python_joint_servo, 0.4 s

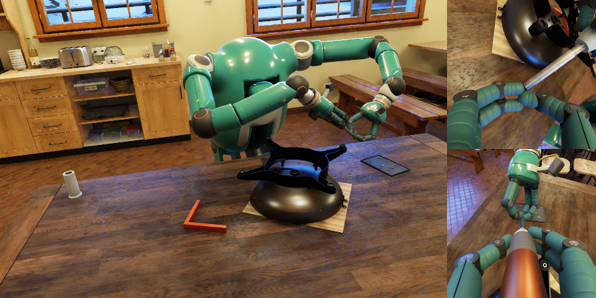R joints 79 36 -48 104 86 -62 66, 443 117 215, -2 75 -66, 99 12 10, 19, tips 0 -19 146, 12 17 146, -12 17 146. L joints 73 87 -71 108 -44 49 -116, 438 204 134, -1 -72 -69, -64 -53 56, 0, tips 0 5 129, 12 -5 130, -12 -5 130. Torso joints 444. Base. Camera 1248 -638 614, -85 34 -41, 41 91 -8
right.servo_j([1.382, 0.620, -0.837, 1.813, 1.497, -1.088, 1.144])
right.gripper.move(0.019)
right.move_thumb(0.000, -0.019, 0.146)
right.move_index(0.012, 0.017, 0.146)
right.move_middle(-0.012, 0.017, 0.146)
left.servo_j([1.266, 1.514, -1.230, 1.882, -0.774, 0.849, -2.028])
left.gripper.move(0.000)
left.move_thumb(0.000, 0.005, 0.129)
left.move_index(0.012, -0.005, 0.130)
left.move_middle(-0.012, -0.005, 0.130)
torso.move(0.444)
base.move(0.000, 0.000, 0.000)

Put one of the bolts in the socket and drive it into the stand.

right.servo_j([1.394, 0.634, -0.850, 1.815, 1.513, -1.077, 0.716])
right.gripper.move(0.004)
right.move_thumb(0.000, -0.003, 0.139)
right.move_index(0.012, 0.005, 0.142)
right.move_middle(-0.012, 0.003, 0.141)
left.servo_j([1.267, 1.513, -1.231, 1.883, -0.775, 0.848, -2.026])
left.move_thumb(0.000, 0.003, 0.128)
left.move_index(0.012, -0.003, 0.129)
left.move_middle(-0.012, -0.003, 0.129)
